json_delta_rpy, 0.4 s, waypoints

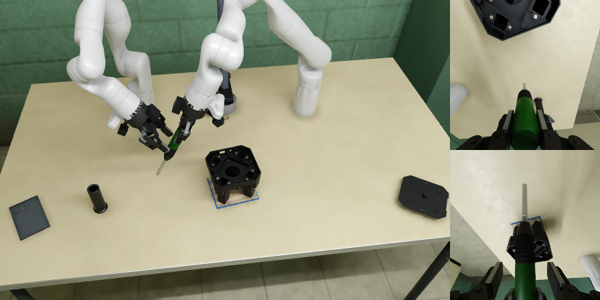R 427 -230 262, 9 57 -82, -99 17 0, 60. L 434 -182 287, -6 -41 -91, 99 -17 1, 31. Camera 1292 -143 1121, -68 7 -73, 12 99 -1

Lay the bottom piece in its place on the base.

{"right": {"position": {"x": 3.3, "y": 21.1, "z": -30.1}, "rotation": {"roll": -0.1, "pitch": -0.5, "yaw": -0.5}}, "left": {"position": {"x": 0.0, "y": 0.1, "z": 1.0}, "rotation": {"roll": -0.2, "pitch": 0.0, "yaw": 0.0}, "grip": 0.24}}
